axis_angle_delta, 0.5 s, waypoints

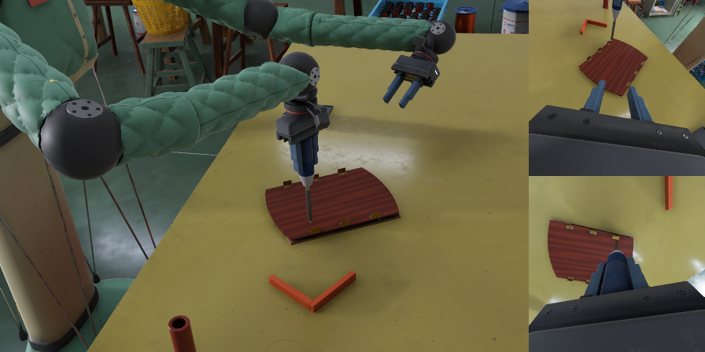R 752 -74 960, 3 -3 -100, -54 -84 1, 36. L 913 254 961, -44 -71 -54, -84 54 -3, 40. Camera 1040 -1172 1655, -28 80 -54, 96 28 -9

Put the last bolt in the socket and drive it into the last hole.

right position: 0.1 -0.3 -0.9; rotation: -0.52 0.80 0.31 0.1; gripper: 0.0
left position: 0.1 0.0 0.0; rotation: -0.03 0.27 0.96 0.1
